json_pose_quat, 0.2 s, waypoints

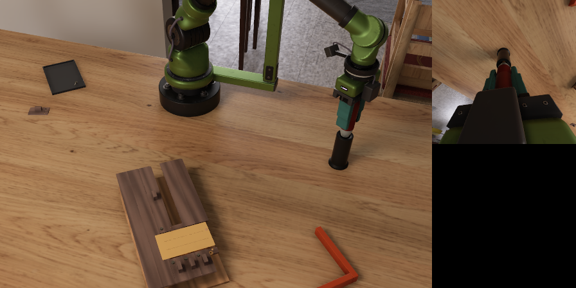R 137 430 141, 0 0 -100, 86 -50 0, 31. Camera 1050 395 856, -70 -21 -68, -29 96 1
{"arm": {"position": [0.137, 0.430, 0.141], "rotation": [0.001, 0.867, 0.499, 0.001], "gripper": 0.031}}

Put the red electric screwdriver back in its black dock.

{"arm": {"position": [0.138, 0.430, 0.128], "rotation": [0.000, 0.867, 0.499, 0.001], "gripper": 0.058}}
